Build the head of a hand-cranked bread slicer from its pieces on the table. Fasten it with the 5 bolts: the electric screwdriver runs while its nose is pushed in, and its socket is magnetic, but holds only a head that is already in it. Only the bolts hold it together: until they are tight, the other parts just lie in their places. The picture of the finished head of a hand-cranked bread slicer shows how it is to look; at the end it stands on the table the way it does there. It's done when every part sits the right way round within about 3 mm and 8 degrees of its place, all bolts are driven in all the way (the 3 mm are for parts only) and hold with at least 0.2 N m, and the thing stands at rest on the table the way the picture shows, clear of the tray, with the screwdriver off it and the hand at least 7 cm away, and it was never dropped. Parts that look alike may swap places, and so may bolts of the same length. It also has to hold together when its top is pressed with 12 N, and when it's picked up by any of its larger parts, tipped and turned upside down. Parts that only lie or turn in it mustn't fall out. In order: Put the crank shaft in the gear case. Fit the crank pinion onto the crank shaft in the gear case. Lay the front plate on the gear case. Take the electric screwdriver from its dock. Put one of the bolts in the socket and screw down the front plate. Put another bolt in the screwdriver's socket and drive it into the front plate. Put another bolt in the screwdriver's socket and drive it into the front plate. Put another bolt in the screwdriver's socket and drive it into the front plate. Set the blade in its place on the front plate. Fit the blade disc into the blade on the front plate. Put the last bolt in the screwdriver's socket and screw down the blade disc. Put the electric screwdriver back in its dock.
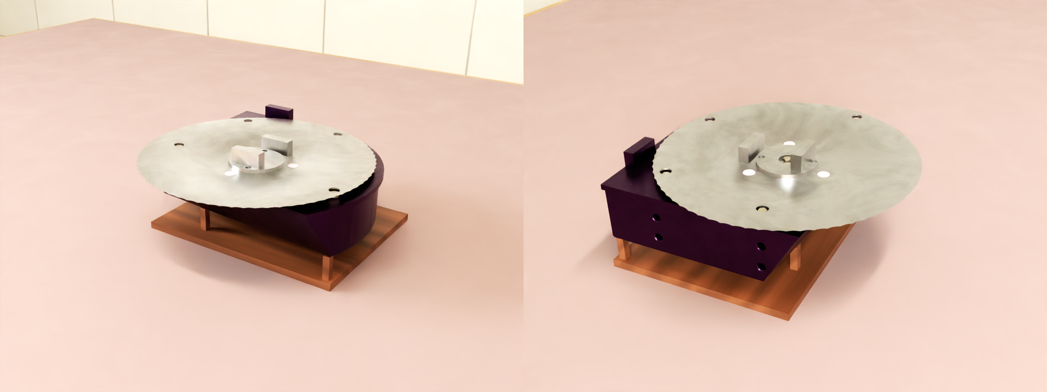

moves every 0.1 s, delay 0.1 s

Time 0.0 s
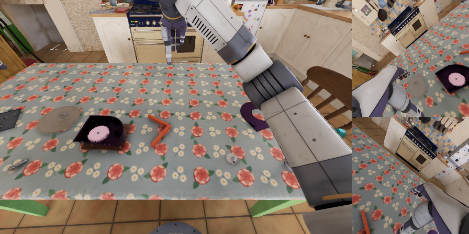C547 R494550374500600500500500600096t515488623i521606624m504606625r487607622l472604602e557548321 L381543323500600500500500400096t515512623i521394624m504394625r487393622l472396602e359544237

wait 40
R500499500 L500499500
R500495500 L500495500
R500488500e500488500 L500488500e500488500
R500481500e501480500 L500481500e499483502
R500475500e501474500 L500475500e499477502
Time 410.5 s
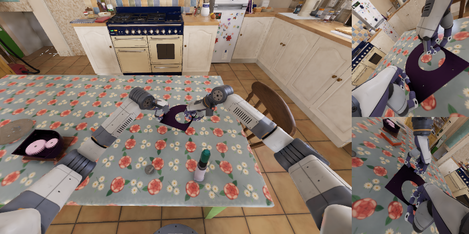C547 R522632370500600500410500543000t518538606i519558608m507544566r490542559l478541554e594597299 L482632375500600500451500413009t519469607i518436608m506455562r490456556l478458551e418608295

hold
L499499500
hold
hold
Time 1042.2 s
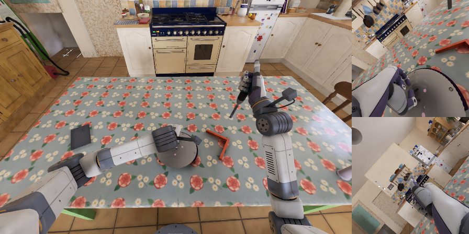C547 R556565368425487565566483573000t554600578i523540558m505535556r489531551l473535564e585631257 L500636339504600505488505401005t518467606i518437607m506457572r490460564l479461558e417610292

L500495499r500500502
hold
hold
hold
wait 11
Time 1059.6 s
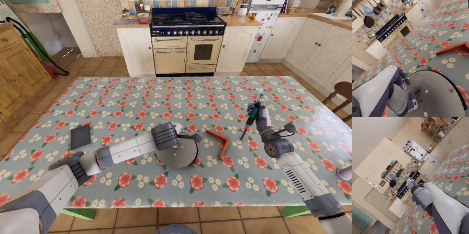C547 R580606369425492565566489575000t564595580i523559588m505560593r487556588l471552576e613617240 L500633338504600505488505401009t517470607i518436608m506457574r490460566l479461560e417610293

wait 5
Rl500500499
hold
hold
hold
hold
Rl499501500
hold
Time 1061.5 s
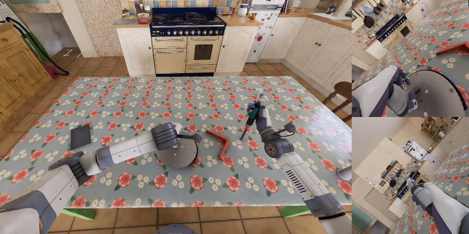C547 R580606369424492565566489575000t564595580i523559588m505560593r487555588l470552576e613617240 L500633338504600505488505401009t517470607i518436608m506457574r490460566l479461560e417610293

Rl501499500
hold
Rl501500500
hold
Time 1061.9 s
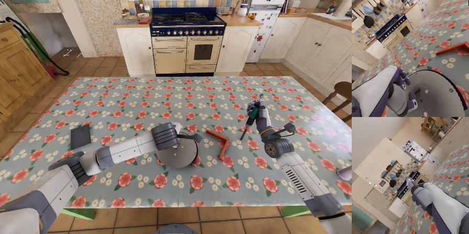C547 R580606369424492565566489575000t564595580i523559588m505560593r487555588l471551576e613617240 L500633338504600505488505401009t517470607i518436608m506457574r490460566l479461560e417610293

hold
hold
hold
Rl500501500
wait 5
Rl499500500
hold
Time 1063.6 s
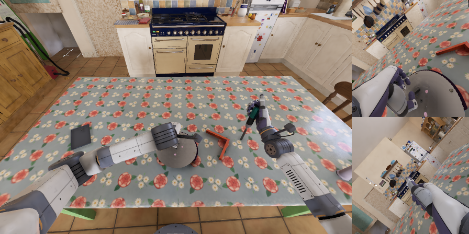C547 R580606369424492565566489575000t564595580i523559588m505560593r487555588l470551576e613617240 L500633338504600505488505401009t517470607i518436608m506457574r490460566l479461560e417610293

hold
Rl500500499
hold
hold
hold
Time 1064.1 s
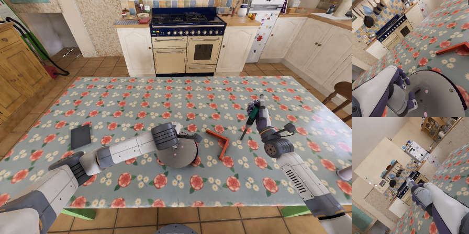C547 R580606369425492565566489575000t564595580i523559588m505560593r487555588l471551576e613617240 L500633338504600505488505401009t517470607i518436608m506457574r490460566l479461560e417610293

R500503499
R500505499
R500506499
R500506499
R500507500499500500500
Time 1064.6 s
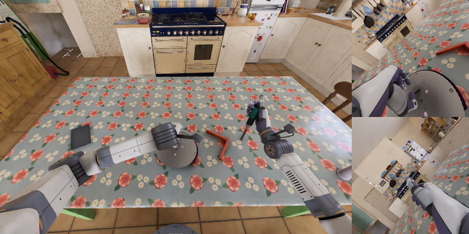C547 R580607369424492565566489575000t564595580i523559588m505560593r487555588l471551576e613617240 L500633338504600505488505401009t517470607i518436608m506457574r490460566l479461560e417610293

R500500500500500500500l499500500
R500499499
hold
hold
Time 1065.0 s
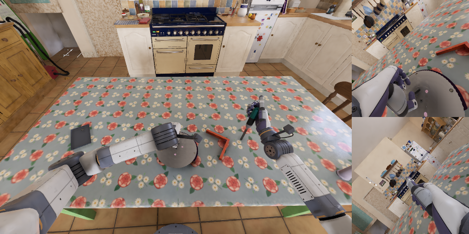C547 R580608369424493565565489575000t564595580i523559588m505560593r487555588l470551576e614617239 L500633338504600505488505401009t517470607i518436608m506457574r490460566l479461560e417610293

R500500500499500500500
hold
R500500500l500500499
hold
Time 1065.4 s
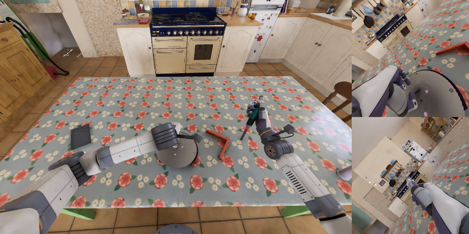C547 R580608369424493565565489575000t564595580i523559588m505560593r487555588l470551576e614617239 L500633338504600505488505401009t517470607i518436608m506457574r490460566l479461560e417610293

hold
hold
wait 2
Rl499500499
hold
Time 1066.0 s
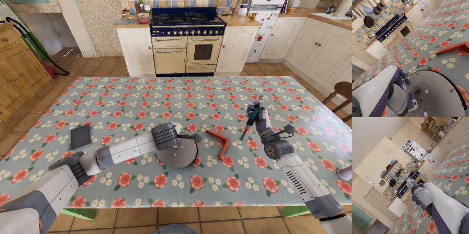C547 R580608369424493565565489575000t564595580i523559588m505560593r487555588l471551576e614617239 L500633338504600505488505401009t517470607i518436608m506457574r490460566l479461560e417610293

hold
hold
Rl500500499
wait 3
Rl500500498
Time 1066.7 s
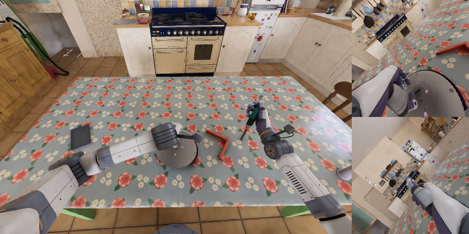C547 R580608369424493565565489575000t564595580i523559588m505560593r487555588l470551575e614617239 L500633338504600505488505401009t517470607i518436608m506457574r490460566l479461560e417610293

hold
hold
hold
hold
Rl500499499
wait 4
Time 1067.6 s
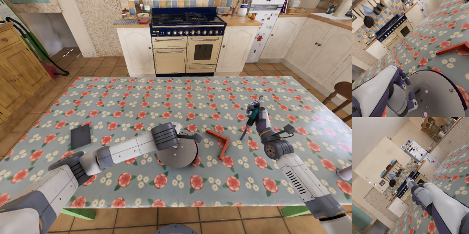C547 R580608369424493565565489575000t564595580i523559588m505560593r487555588l470550575e613617239 L500633338504600505488505401009t517470607i518436608m506457574r490460566l479461560e417610293

hold
hold
Rl500500499
Rl499500500
Rl500501500
hold
Rl500500499
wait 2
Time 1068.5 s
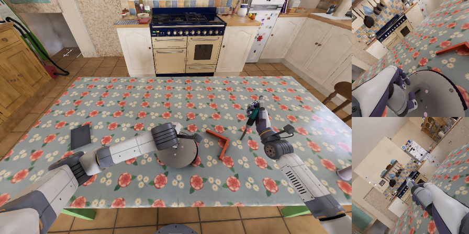C547 R580608369424493565565489575000t564595580i523559588m505560593r487555588l470551576e613617239 L500633338504600505488505401009t517470607i518436608m506457574r490460566l479461560e417610293

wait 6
Rl500499499
Ri500501502m500502502r500502502l500500501
R499500499l500501502
Ri500503504m500504504r500504504l500502503
R500500499l501503503
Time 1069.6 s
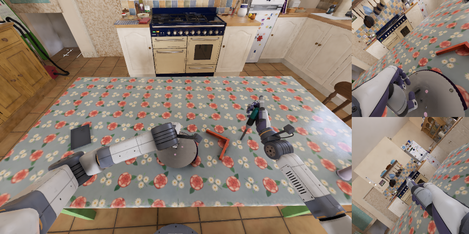C547 R579608368424493565565489575000t564595580i523560590m505561595r487557590l469551577e613617239 L500633338504600505488505401009t517470607i518436608m506457574r490460566l479461560e417610293

Ri500503504m500504504r500503504l501504504
hold
Rl500501501
hold
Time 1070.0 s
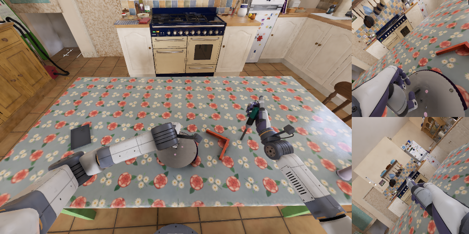C547 R579608368424493565565489575000t564595580i523563594m505565599r487560594l470555582e613617239 L500633338504600505488505401009t517470607i518436608m506457574r490460566l479461560e417610293

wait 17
Rl500501500
hold
hold
hold
Rl500499499
hold
hold
hold
hold
hold
Rl500500501
hold
hold
hold
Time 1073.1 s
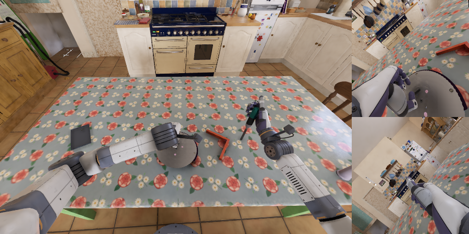C547 R579608368424493565565489575000t564595580i523563594m505566600r487560594l470555581e613617239 L500633338504600505488505401009t517470607i518436608m506457574r490460566l479461560e417610293

hold
hold
hold
hold
Rl500500499
hold
hold
hold
hold
hold
hold
hold
hold
Rl500500501
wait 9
R500502500
R500504500
R499505499499500500500l500500499
R499506499498500501500
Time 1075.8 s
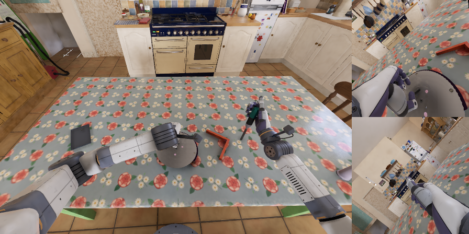C547 R579609368424493565565489575000t564595580i523563594m505566600r487560594l470555582e613617239 L500633338504600505488505401009t517470607i518436608m506457574r490460566l479461560e417610293

R499506500497500501500
R500505501496500500500
R500503502496500500500
R501502502496500500500i500501500
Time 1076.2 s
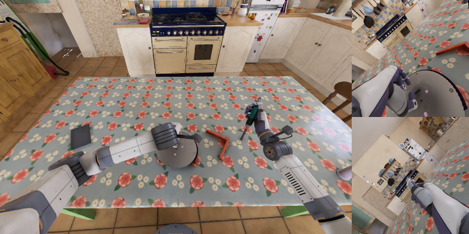C547 R579611368424495565565493575000t564595580i523563594m505566600r487560594l470555581e613617239 L500633338504600505488505401009t517470607i518436608m506457574r490460566l479461560e417610293

R501502502496500501500
R500503501496500501500l500499500
hold
hold
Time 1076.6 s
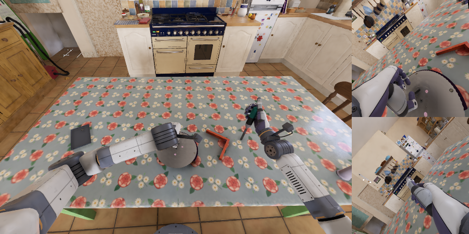C547 R579612369424498565565497576000t564595580i523564595m505566600r487560594l470555581e612618239 L500633338504600505488505401009t517470607i518436608m506457574r490460566l479461560e417610293

Ri500499500
Rl499500500
hold
hold
Ri500499499m500498498r500499498l500499499
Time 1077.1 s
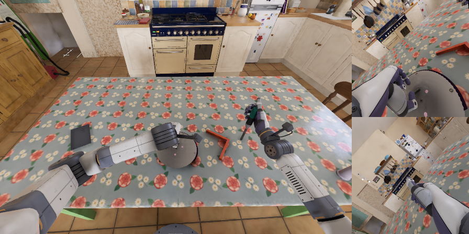C547 R579612369424499565565498576000t564595580i523563595m505566600r487560594l470554581e612618239 L500633338504600505488505401009t517470607i518436608m506457574r490460566l479461560e417610293

Ri500498498
Rt498501500r500498498
Rt496502499i500498498m500498498r500498498l500499498
Rt494503499i500498498m500497497r500498498
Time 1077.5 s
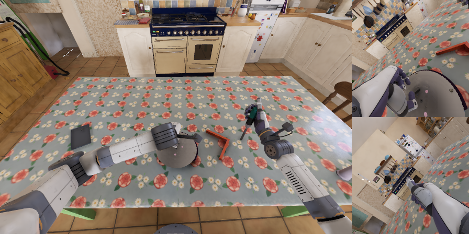C547 R579612369424499565565498576000t564596580i523562593m505564598r487559592l470554581e612618239 L500633338504600505488505401009t517470607i518436608m506457574r490460566l479461560e417610293

Ri500498498r500498498
Ri500498498m500498498r501498498l500499498
Rt501500500
Rt504498501m500499499
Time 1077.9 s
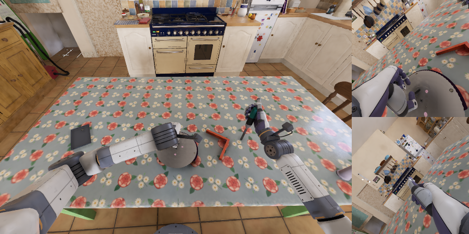C547 R579612369424498565565498576000t560597579i523560590m505561595r488556590l470553579e612618239 L500633338504600505488505401009t517470607i518436608m506457574r490460566l479461560e417610293

Ri500499499m500499499r500499499
hold
Ri500499499m500499499
Ri500499499m500499499r500499499
hold
Ri500499499m500499499r500499499
Rm500499499r500499499
Ri500498498m500498497r500499498l501499498
Ri500498497m500498497r500498497
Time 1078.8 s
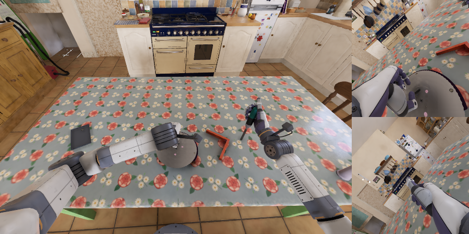C547 R579612369424498565565498576000t564595580i523558588m505559592r488554588l470553579e612618239 L500633338504600505488505401009t517470607i518436608m506457574r490460566l479461560e417610293

Ri500498496m500497496r500498497
Ri500498496m500497496r500498496l500498498
Ri499498496m500498496r500498496
Rm500498496
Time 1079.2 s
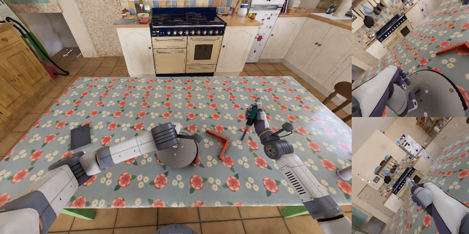C547 R579612369424498565565498576000t565595580i523556584m505555588r488552584l471551578e612618239 L500633338504600505488505401009t517470607i518436608m506457574r490460566l479461560e417610293

Ri499498497m500498496r500498497
Ri500498497m500498496r500499497l500499499
Rm500498496r500499497
Ri500498497m500499496r500499497
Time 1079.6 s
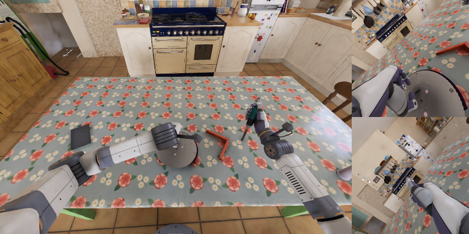C547 R579612369424498565565498576000t565595580i522554583m505553583r488550580l471550577e612618239 L500633338504600505488505401009t517470607i518436608m506457574r490460566l479461560e417610293

Ri500498497m500499496r500499497l500499499
R500498500i500498497m500499496r500499497
R500490500i500498497r500499497l500499499
R500482500i500498497m500499496r500499497l500499498
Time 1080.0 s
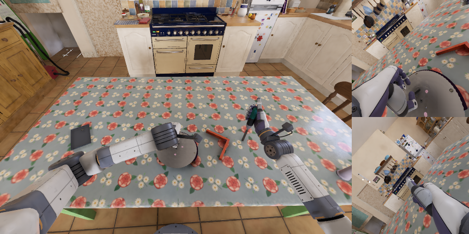C547 R579612369424498565565498576000t565595580i522553581m505551580r488549577l471549576e612618239 L500633338504600505488505401009t517470607i518436608m506457574r490460566l479461560e417610293

R500478500i500498497m500499496
R498476499501500499500i500498497r500499497
R496469499503501498500i500499496m500499496l500499498
R495463499504501498500i500499496r500499497
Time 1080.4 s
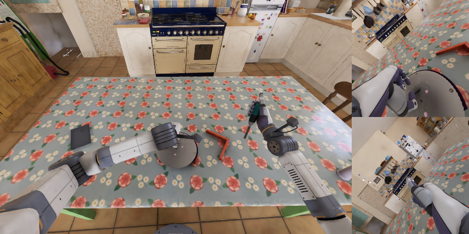C547 R579604369424498565565498576000t565595579i522551580m505550578r488547576l471548575e611619239 L500633338504600505488505401009t517470607i518436608m506457574r490460566l479461560e417610293

R493458499504500499500m500499496
R493457498504500499500r500499497
R493457496505500499500i500499496m500499496l500499498
R494458496505500499500r500499497
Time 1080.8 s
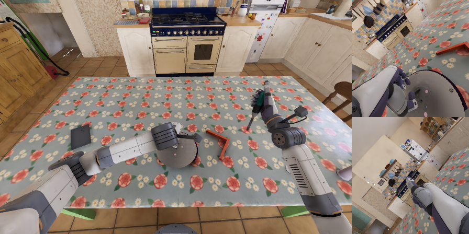C547 R576587368425495566566492575000t565595579i522551580m505549578r488546575l471547574e607622243 L500633338504600505488505401009t517470607i518436608m506457574r490460566l479461560e417610293

R494460497504500499500r500499497
R494465499504500499500i500499496m500499496
R494474500503500499500r500499497l500499498
R496482500502500499500
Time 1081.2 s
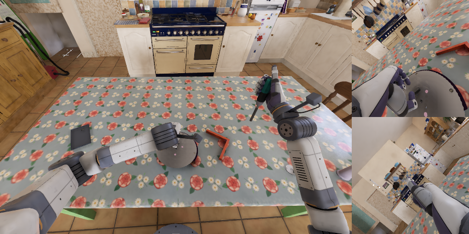C547 R574571367425492565566487574000t565595579i522550579m505548577r488545575l471546573e604623249 L500633338504600505488505401009t517470607i518436608m506457574r490460566l479461560e417610293

Ri500499496m500499496r500499497
R500497499
Rr500499496l500499498
Ri500499496m500499495
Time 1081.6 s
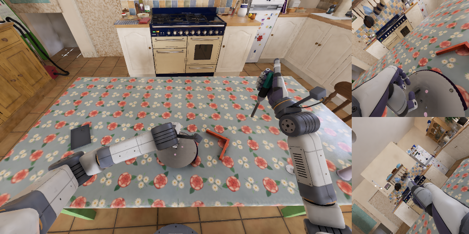C547 R573566367425491565566485574000t565595579i522549579m505547577r488544574l471545573e603623251 L500633338504600505488505401009t517470607i518436608m506457574r490460566l479461560e417610293

hold
Ri500499496
hold
Ri500499496
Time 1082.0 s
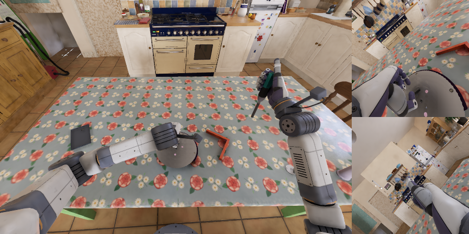C547 R573566367425491565566485574000t565595579i522549579m505546576r488543573l471544572e603623251 L500633338504600505488505401009t517470607i518436608m506457574r490460566l479461560e417610293

hold
Rl500499498
hold
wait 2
Rm500500495r500500496
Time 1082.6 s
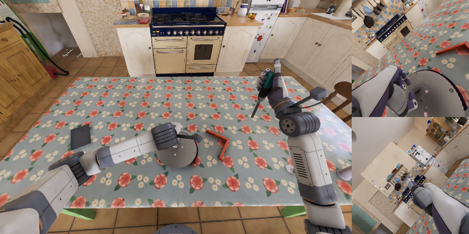C547 R573566367425491565566485574000t565595579i522548579m505546576r488543573l471543571e603623251 L500633338504600505488505401009t517470607i518436608m506457574r490460566l479461560e417610293

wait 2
Ri500499496r500500496
hold
Rm500500495
hold
Rr500500496
